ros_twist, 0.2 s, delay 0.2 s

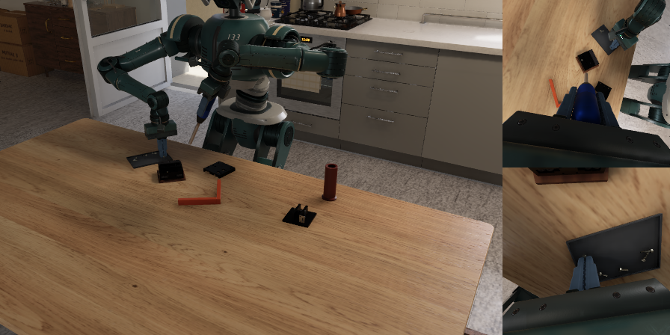R 317 -136 775, 0 0 -100, 85 -53 0, 2. L 420 159 1040, -1 -47 -88, -99 -14 8, 35. Base. Camera 1525 1064 1551, -74 -49 -45, -55 83 0

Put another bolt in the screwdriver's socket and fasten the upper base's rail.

right_twist: {linear: {x: 0.028, y: 0.009, z: 0.066}, angular: {x: 0.28, y: 0.03, z: 0.22}}
right_gripper: {position: 0.000}
left_twist: {linear: {x: -0.005, y: -0.113, z: -0.039}, angular: {x: 0.00, y: 0.00, z: 0.00}}
left_gripper: {position: 0.000}
cmd_vel: {linear: {x: 0.000, y: 0.000}, angular: {z: 0.00}}
